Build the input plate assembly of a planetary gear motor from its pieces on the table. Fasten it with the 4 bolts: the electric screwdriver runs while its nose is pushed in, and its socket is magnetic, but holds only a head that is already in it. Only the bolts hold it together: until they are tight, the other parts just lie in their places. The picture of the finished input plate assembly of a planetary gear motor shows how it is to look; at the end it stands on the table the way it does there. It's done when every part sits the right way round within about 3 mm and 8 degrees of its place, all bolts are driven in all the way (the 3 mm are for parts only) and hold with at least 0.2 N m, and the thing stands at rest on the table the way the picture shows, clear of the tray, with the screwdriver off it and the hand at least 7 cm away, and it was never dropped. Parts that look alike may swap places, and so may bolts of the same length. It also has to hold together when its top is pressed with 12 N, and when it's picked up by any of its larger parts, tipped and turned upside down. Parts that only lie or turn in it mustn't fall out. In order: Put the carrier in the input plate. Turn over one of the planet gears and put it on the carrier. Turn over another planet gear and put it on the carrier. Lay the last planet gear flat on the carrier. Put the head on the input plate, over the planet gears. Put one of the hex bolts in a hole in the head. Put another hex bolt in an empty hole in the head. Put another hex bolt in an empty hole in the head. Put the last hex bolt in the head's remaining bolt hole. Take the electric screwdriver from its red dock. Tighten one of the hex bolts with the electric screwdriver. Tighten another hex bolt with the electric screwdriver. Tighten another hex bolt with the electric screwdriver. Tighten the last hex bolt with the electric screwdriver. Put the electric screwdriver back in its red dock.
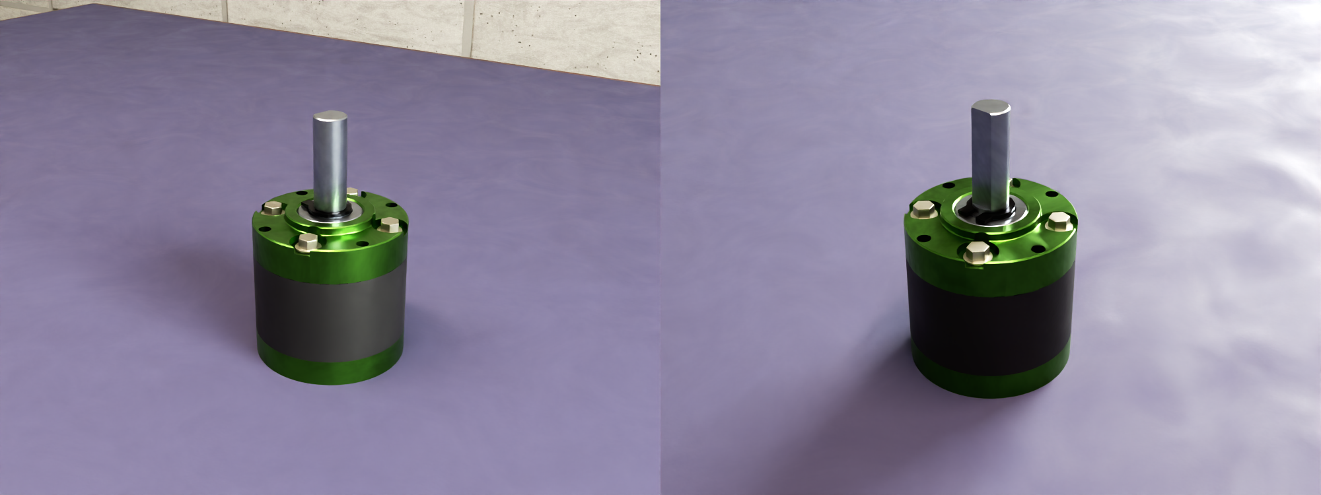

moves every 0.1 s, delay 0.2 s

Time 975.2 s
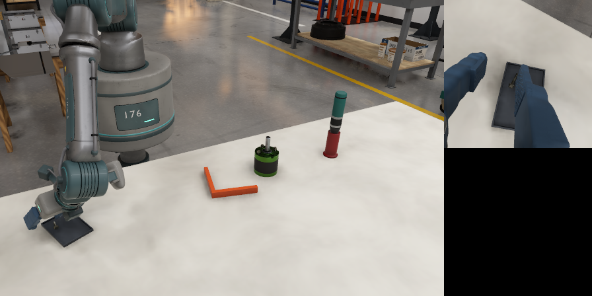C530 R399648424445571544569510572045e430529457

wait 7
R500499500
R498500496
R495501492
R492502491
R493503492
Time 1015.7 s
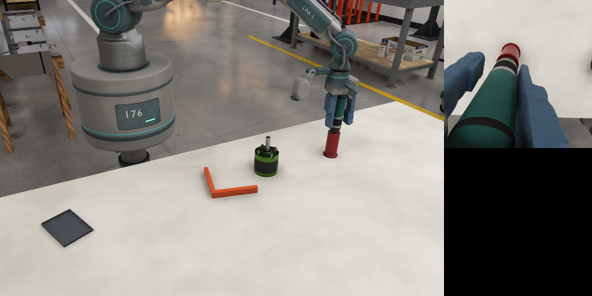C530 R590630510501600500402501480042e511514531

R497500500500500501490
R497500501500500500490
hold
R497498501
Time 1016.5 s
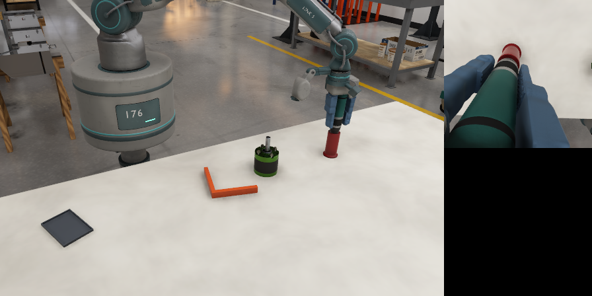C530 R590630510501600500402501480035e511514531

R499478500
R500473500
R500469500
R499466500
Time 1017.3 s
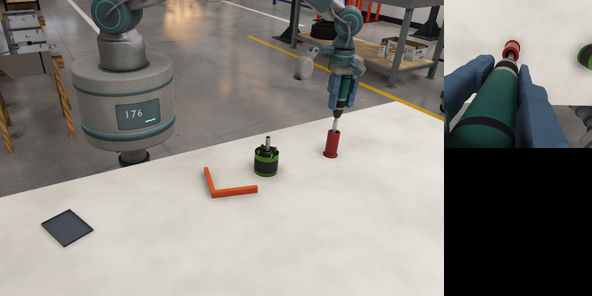C530 R590613510500600500402500480035e507505532

R499486501
R498491501
hold
hold
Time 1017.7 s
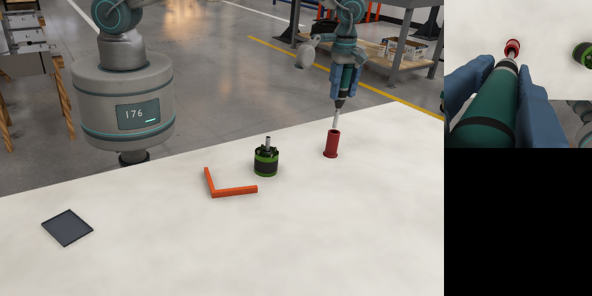C530 R590606510500600500402500480035e506502533

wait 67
R498496500
R494493498
R488489496500501499500
R479488492500502499500
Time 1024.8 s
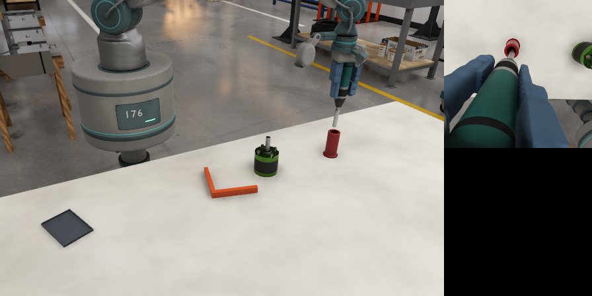C530 R590606510500600500402500480035e505501533

R470490489500504499500
R462494485500506500500
R456496484500507500500
R453497483500507500500
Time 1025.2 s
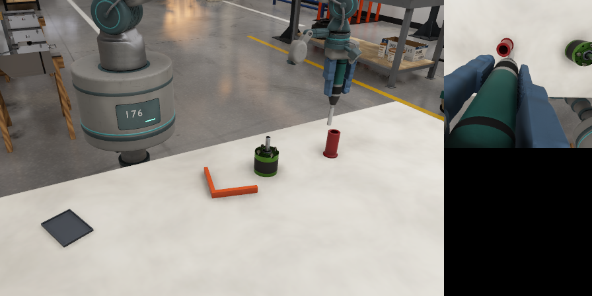C530 R582603507501600500401501483035e500494531

R452497483500508499500
R453498482500508499500
R456499483500508500500
R461500484500507500500
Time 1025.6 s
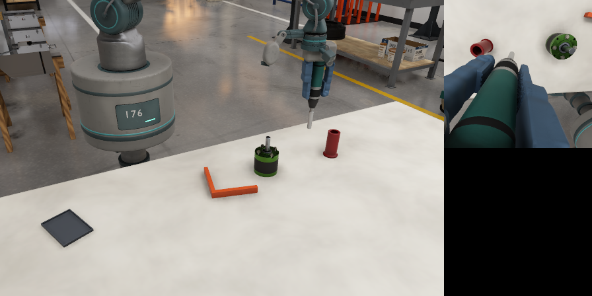C530 R564602500502600500400502494035e490483529

R465500486500506500500
R469501488500504500500
R474503490
R482505493500501500500
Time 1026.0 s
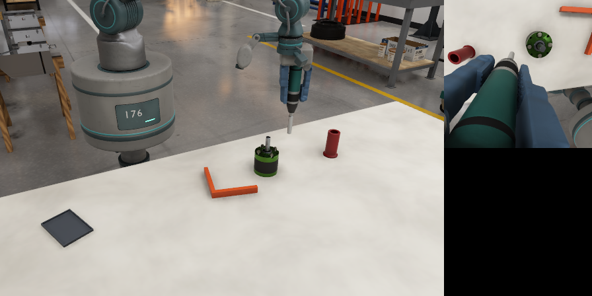C530 R548603494503600500400503504035e481476526

R488506496
hold
R497499500499500500500
hold
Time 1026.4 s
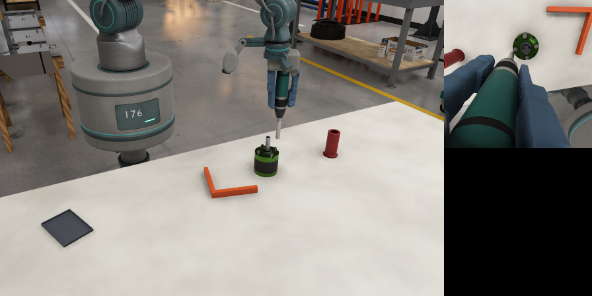C530 R540606491503600500400503506035e478475524

hold
hold
hold
hold
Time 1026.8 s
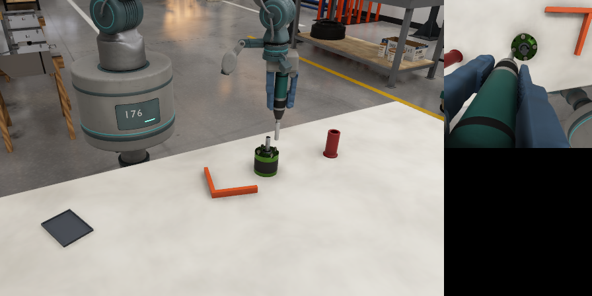C530 R540606491503600499400503506035e478475524

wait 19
R498499500
R498501499
R498503498
R498503498
R498503499
R498503500
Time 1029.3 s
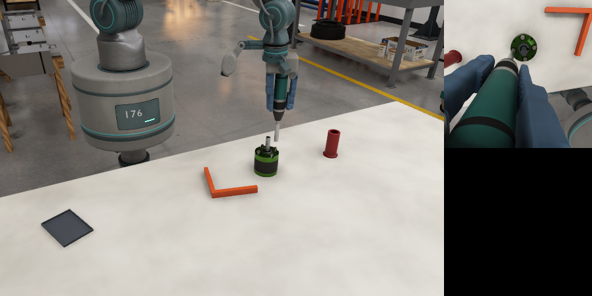C530 R540608490503600499400503506035e479475523

R499503500
R499503500
R499503500
R498502500
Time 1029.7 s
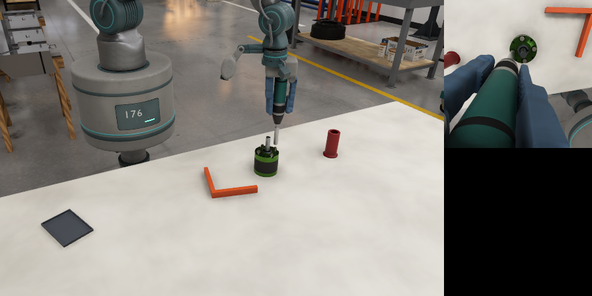C530 R539610490503600499400503506035e480477522

R498500500
R498499500
R499499501
R499500501
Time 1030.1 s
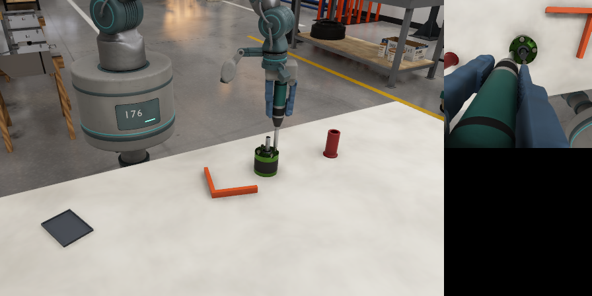C530 R539612489503600499400503506035e481477522

R499500501
hold
R499500500
R499499501
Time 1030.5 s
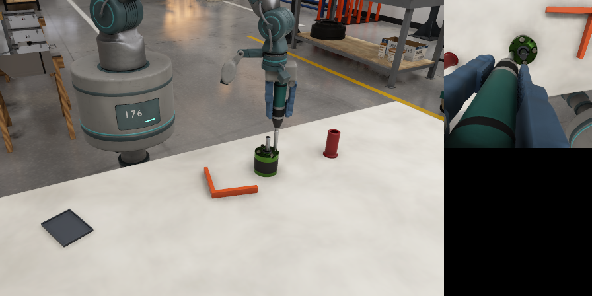C530 R539613490503600499400503506035e481478521

R499500501
R499498500
hold
hold
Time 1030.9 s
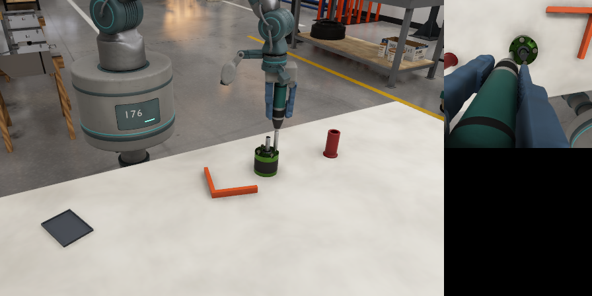C530 R539613490503600499400503506035e481478521

hold
hold
hold
hold
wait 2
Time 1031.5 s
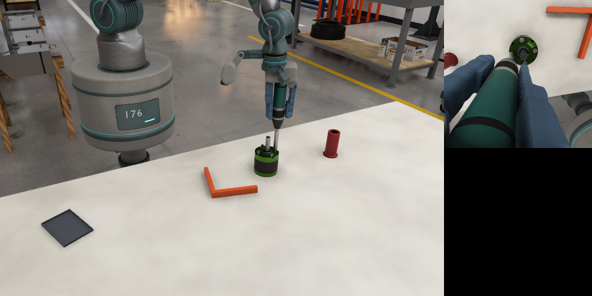C530 R539613489503600499400503506035e481478521

R498498501
R498500501
R499501501
R499502501
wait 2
R499501501
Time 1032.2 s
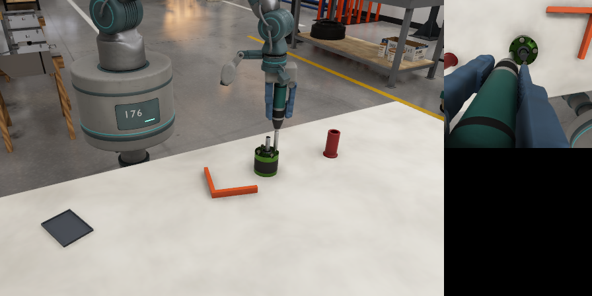C530 R539614490503600499400503506035e482478521

R498502501
hold
hold
R498502501
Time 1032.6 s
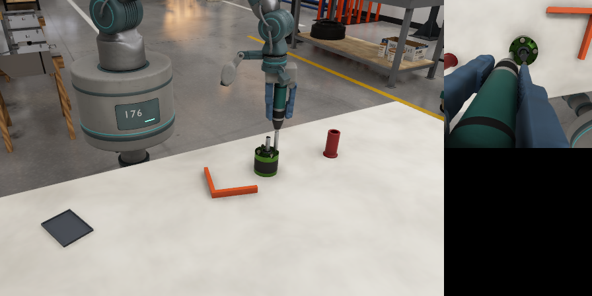C530 R539614489503600499400503506035e482479521

hold
hold
hold
R498502501
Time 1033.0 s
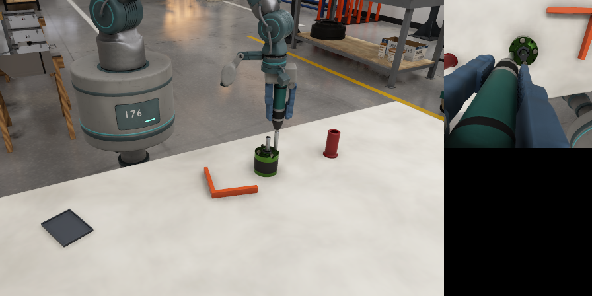C530 R539614489503600499400503506035e482479521

hold
hold
R498502501
hold
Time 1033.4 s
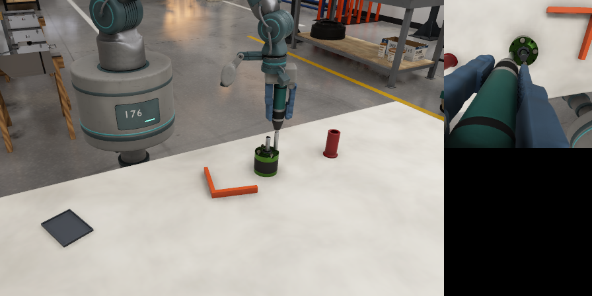C530 R539614489503600499400503506035e482479521

hold
R499502501
hold
hold
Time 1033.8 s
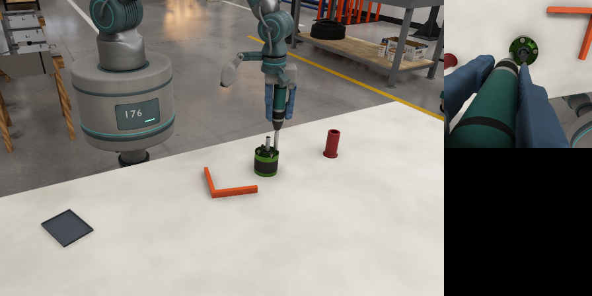C530 R539615489503600499400503506035e482479521

hold
hold
hold
hold
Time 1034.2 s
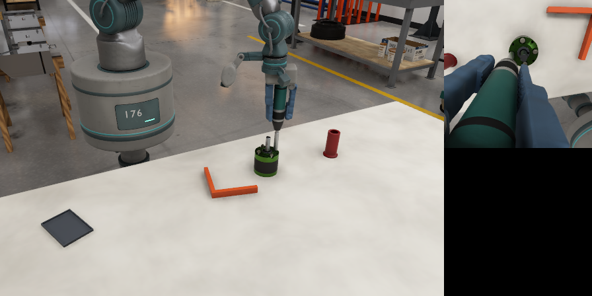C530 R539615489503600499400503506035e482479521

hold
R497502501
R496503501
R495504501
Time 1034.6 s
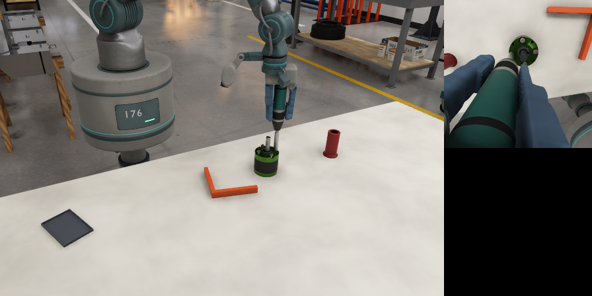C530 R539615489503600499400503506035e482479521

R494504500
hold
R494503501
R495504501
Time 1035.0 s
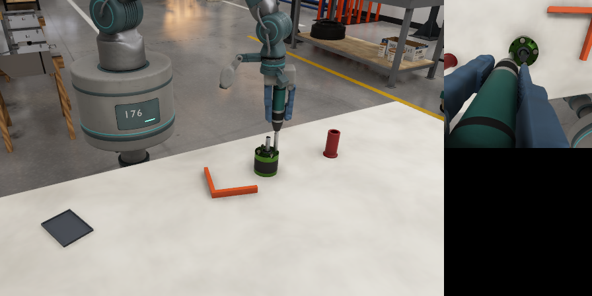C530 R539616489505600499400505506035e482479521

R495505501
hold
hold
R495505501
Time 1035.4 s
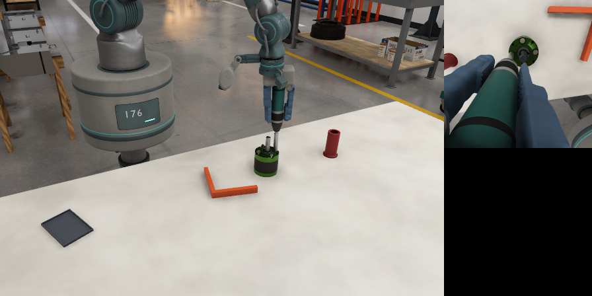C530 R539616489505600499400506506035e482479520

hold
R495505501
hold
R496505501
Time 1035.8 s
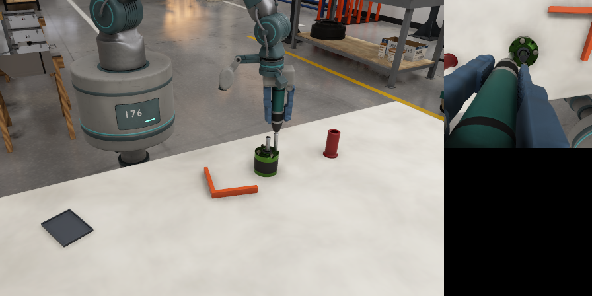C530 R539616489506600499400506506035e482479520

R495506501
hold
R495505501
R496505501501501503500
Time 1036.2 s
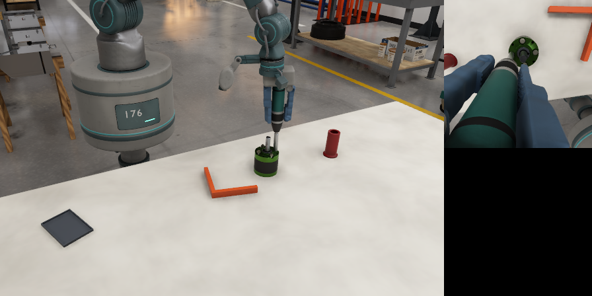C530 R539616489505600499400505506035e482479520

hold
hold
hold
R495506501
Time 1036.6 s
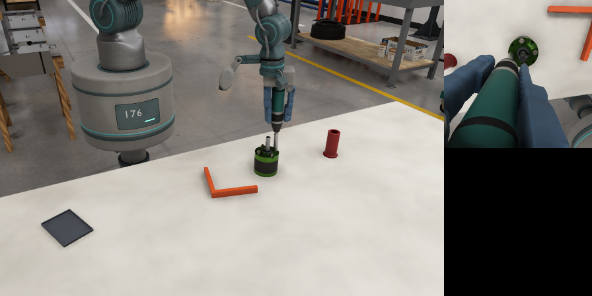C530 R539616489505600500400505506035e482479520

hold
hold
hold
hold
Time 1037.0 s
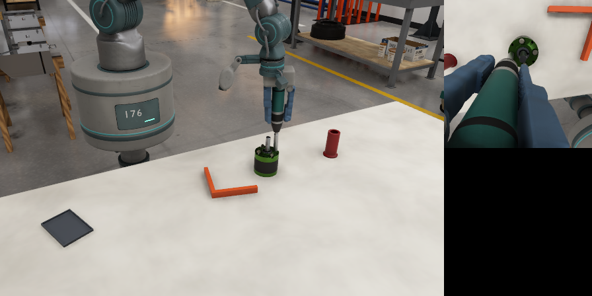C530 R539616489505600500400505506035e482479520

R495505502
hold
hold
hold
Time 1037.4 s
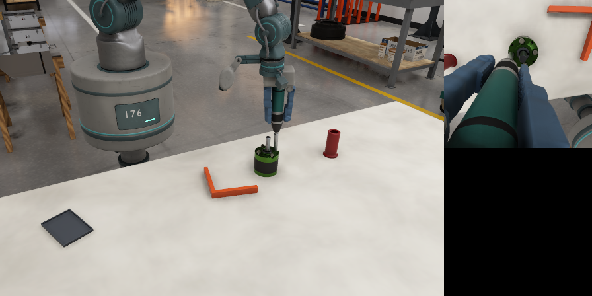C530 R539616489505600500400505506035e482479520

hold
hold
hold
hold
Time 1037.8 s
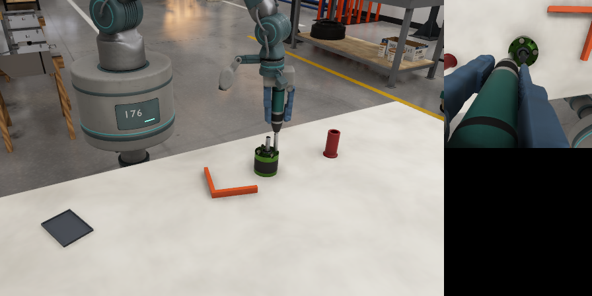C530 R539616489505600499400505506035e482479520

hold
R496504501
R497503502
R499501502
R500499502
R500497502
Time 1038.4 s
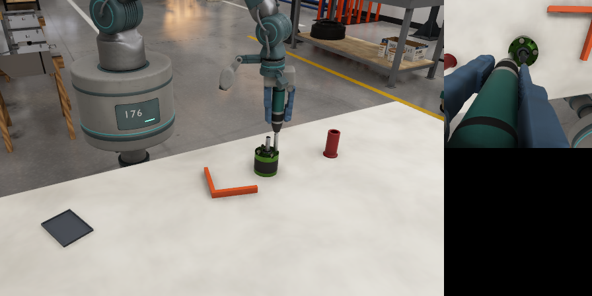C530 R539616489504600499400504507035e482479520

R499495502
R498493501
R498492501
R498489501
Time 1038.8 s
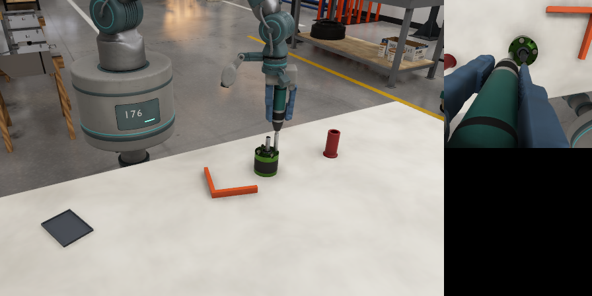C530 R539615489502600499400502507035e482479521

R499489502
R499491501
R499492501
R498493500
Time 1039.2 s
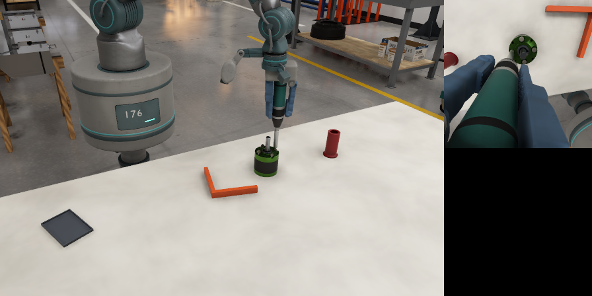C530 R539612490503600500400503507035e481478521

hold
hold
R499498501
hold
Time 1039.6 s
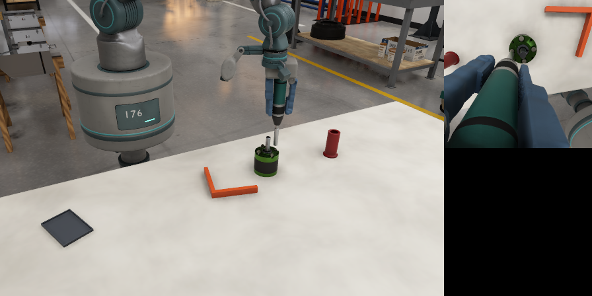C530 R539611490502600500400502507035e480477522

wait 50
R499496500
R498489500499500499500
R496480499499500498500
R492469497498499496500
R487464495498499496500
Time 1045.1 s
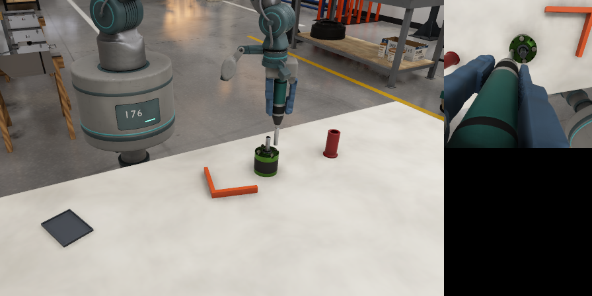C530 R539610490503600500400503507035e480476522

R478472493
R471487491500501501500
R473505491501501503500
R481516493502501504500
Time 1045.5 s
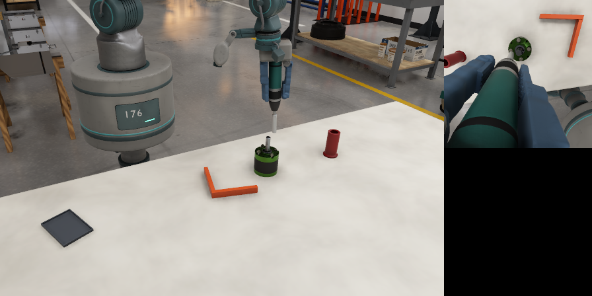C530 R534598488507600497400507505035e470468525

R489520498
R495515500
R497506501
hold
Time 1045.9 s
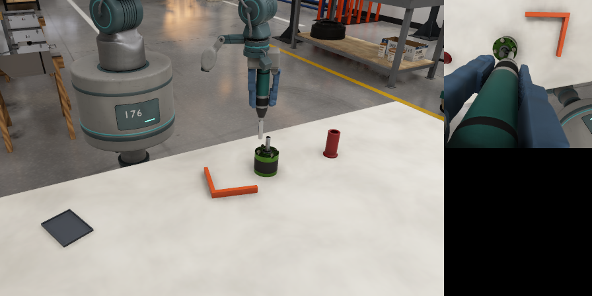C530 R526604485503600499400503507035e470470522

R498498500
hold
hold
hold
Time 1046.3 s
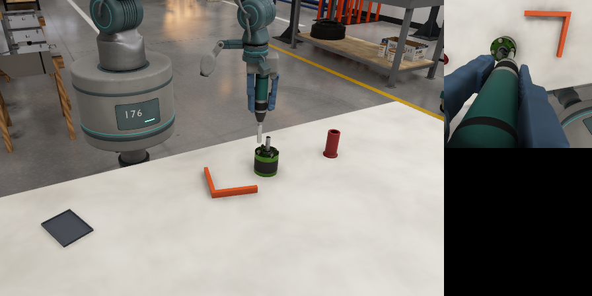C530 R526606485503600499400503507035e471471521

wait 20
R499499500
R500501500500500500500
R500503499
R500504499
R499504499500500500500
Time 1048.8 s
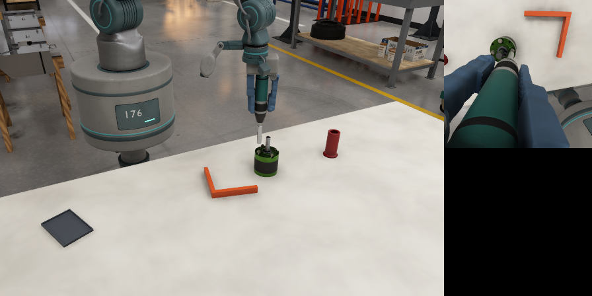C530 R526607485503600499400503507035e471471521

R499503500
R498503501
R498504501499500500500
R498504501
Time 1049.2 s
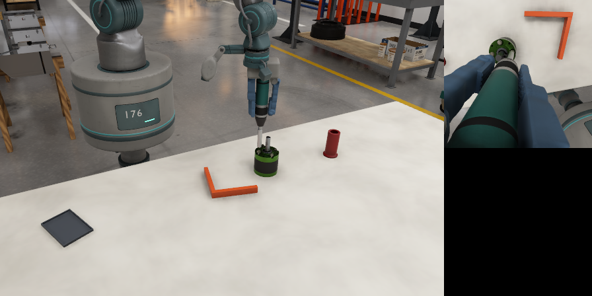C530 R526609484502600499400502507035e473473520

R499504500
R499502500
R499501501
R499497501
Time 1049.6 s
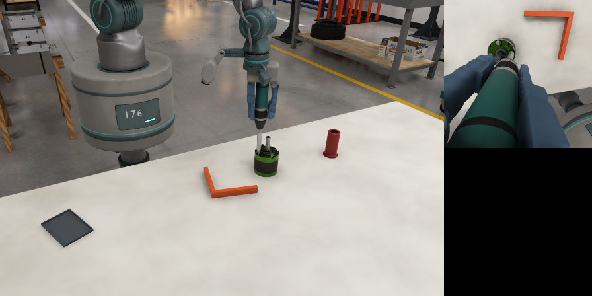C530 R526612485502600499400502507035e474474519

hold
hold
hold
hold
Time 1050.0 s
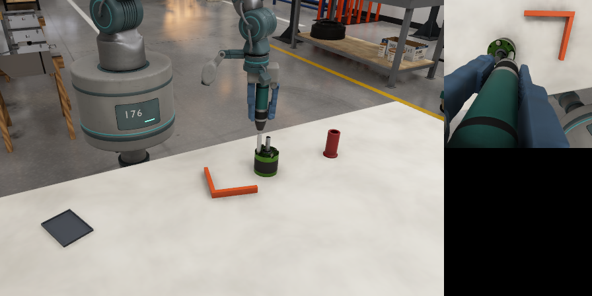C530 R526612485502600498400502507035e475474519

hold
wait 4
R499499501
R499501501
R499503500
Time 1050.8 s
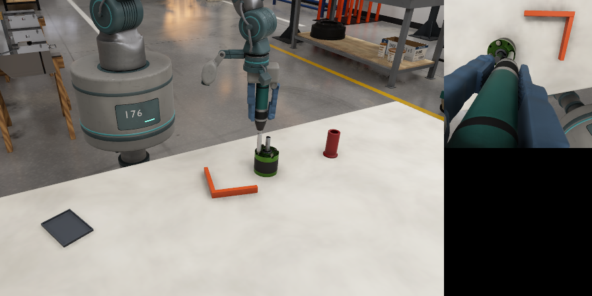C530 R526612485502600498400502507035e475474519

R499503500
R499502501
R499503501
hold
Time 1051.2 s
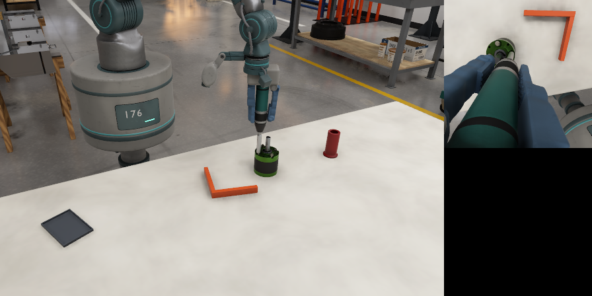C530 R526614485501600498400501507035e476475519

hold
hold
hold
hold
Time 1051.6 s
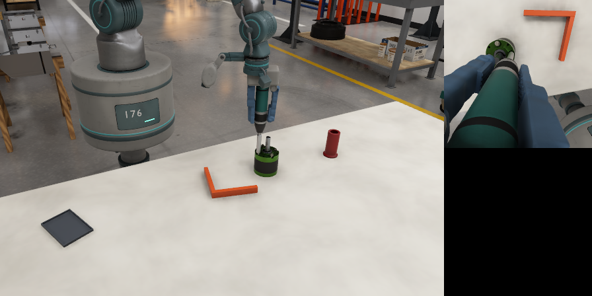C530 R526614485501600498400501507035e476475519

R499502501
hold
hold
hold
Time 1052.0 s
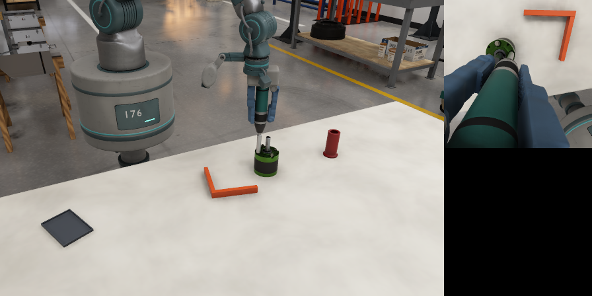C530 R526614485501600498400501507035e476475518

hold
R499502500
hold
hold
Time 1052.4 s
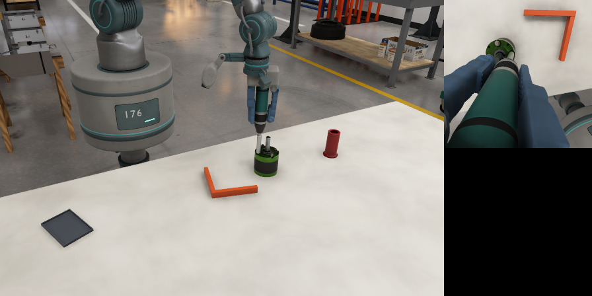C530 R526614485501600498400501507035e476475518

hold
hold
hold
hold
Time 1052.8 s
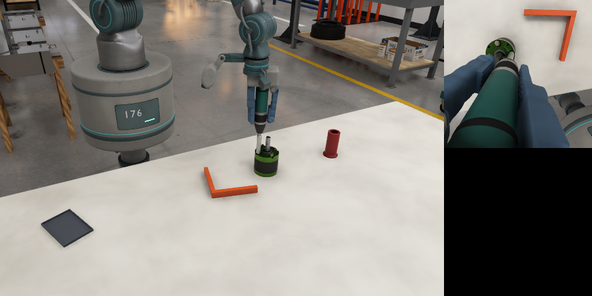C530 R526615485501600499400501507035e476476518

hold
hold
hold
hold
